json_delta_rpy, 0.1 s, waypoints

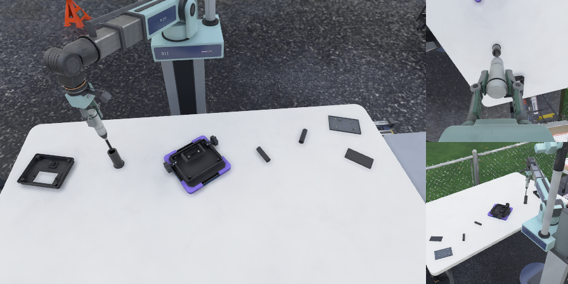R 620 -293 298, 2 2 -100, 95 -30 1, 34. Base. Camera 1258 71 949, -61 5 -79, 9 100 0

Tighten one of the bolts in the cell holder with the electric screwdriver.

{"arm": {"position": {"x": 1.0, "y": 24.5, "z": 43.5}, "rotation": {"roll": 16.8, "pitch": -11.4, "yaw": -3.8}, "grip": 0.00}, "base": {"forward": 0.0, "left": 0.1, "turn_left": 0.0}}
